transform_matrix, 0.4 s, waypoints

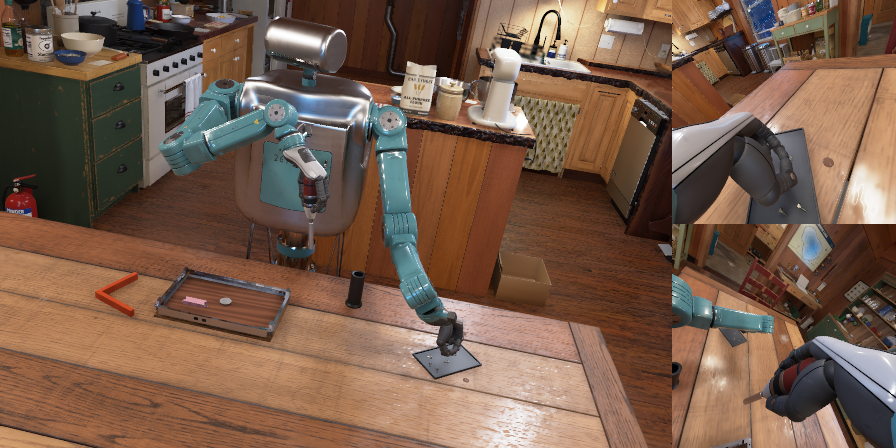R 422 101 340, 3 7 -100, 62 78 7, 25, tips 15 25 124, 24 66 125, 6 66 124. L 483 500 33, 24 25 -94, 85 -53 7, 0, tips 18 -39 106, 19 -51 108, 7 -45 63. Base. Camera 1669 293 911, -89 -9 -44, -16 98 12
right matrix: -0.784 0.620 0.030 0.422 0.620 0.782 0.067 0.101 0.018 0.071 -0.997 0.340; gripper: 0.025; thumb: 0.015 0.025 0.124; index: 0.024 0.066 0.125; middle: 0.006 0.066 0.124
left matrix: 0.473 0.848 0.240 0.483 0.812 -0.525 0.255 0.500 0.342 0.074 -0.937 0.033; gripper: 0.000; thumb: 0.018 -0.039 0.106; index: 0.019 -0.051 0.108; middle: 0.007 -0.045 0.063
base: 0.000 0.000 0.000

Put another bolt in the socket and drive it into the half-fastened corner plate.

right matrix: -0.756 0.652 0.063 0.421 0.653 0.742 0.151 0.110 0.052 0.156 -0.986 0.323; gripper: 0.011; thumb: 0.018 0.058 0.111; index: 0.022 0.053 0.121; middle: 0.006 0.053 0.119
left matrix: 0.690 0.489 0.534 0.479 0.627 -0.772 -0.104 0.466 0.361 0.406 -0.839 0.075; thumb: 0.018 -0.043 0.104; index: 0.020 -0.046 0.104
